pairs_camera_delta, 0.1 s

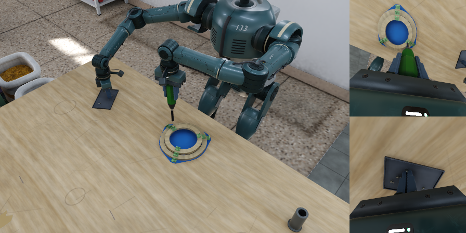R -339 -109 1496, 4 70 72, 31 67 -67, 2. L -15 -85 1153, 3 70 71, -87 -33 36, 33. Base. Camera 1759, -3 -70 -72

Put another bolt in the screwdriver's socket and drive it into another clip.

R: position x=+0 y=-1 z=-1 grip=-1 | L: position x=-2 y=-3 z=+1 grip=-33
